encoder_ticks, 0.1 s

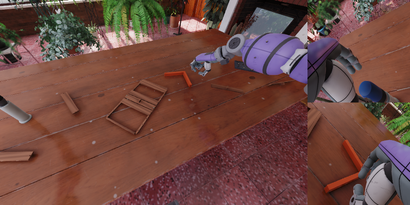R joints 94 71 -72 69 108 -43 -37, 584 -460 78, 8 3 -100, 92 37 9, 5, tips 17 33 107, 18 61 108, 6 44 74, -10 40 66. L joints 101 37 -27 62 36 -87 16, 686 393 244, -1 -2 -100, -96 -28 1, 58, tips 15 -10 124, 21 -83 125, 4 -83 125, -13 -84 122. Torso joints 366. Base. Head -23 50. Camera 176 -29 480, 59 -25 -77, -39 -92 0
3115,2853,1229,2836,3280,1561,1631,5,17,33,107,18,61,108,6,44,74,-10,40,66,3200,2470,1741,2750,2456,1058,2229,58,15,-10,124,21,-83,125,4,-83,125,-13,-84,122,366,0,0,2048,1785,2617

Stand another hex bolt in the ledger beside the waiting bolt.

3115,2853,1229,2834,3282,1561,1630,5,17,33,107,18,61,108,6,44,74,-10,40,66,3200,2470,1740,2750,2456,1058,2229,58,15,-11,124,21,-83,125,4,-83,125,-13,-83,122,366,0,-8,2048,1785,2617
